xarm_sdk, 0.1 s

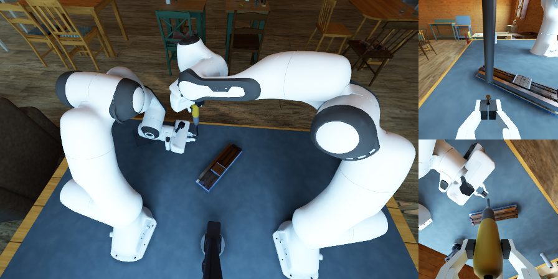R 482 123 354, 0 0 -100, 68 -73 0, 34. L 482 147 122, 0 -99 -15, -100 0 0, 2. Camera -87 7 904, 58 5 -81, 9 -100 0
right.set_servo_cartesian([481.7, 123.1, 353.5, 180.0, 0.0, 43.2])
right.set_gripper_position(361)
left.set_servo_cartesian([481.8, 146.9, 121.7, -178.7, -81.5, -91.5])
left.set_gripper_position(20)

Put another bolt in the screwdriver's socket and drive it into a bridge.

right.set_servo_cartesian([481.8, 123.1, 354.4, 180.0, 0.0, 43.1])
right.set_gripper_position(0)
left.set_servo_cartesian([482.7, 134.0, 121.7, -179.0, -81.4, -91.0])
left.set_gripper_position(4)
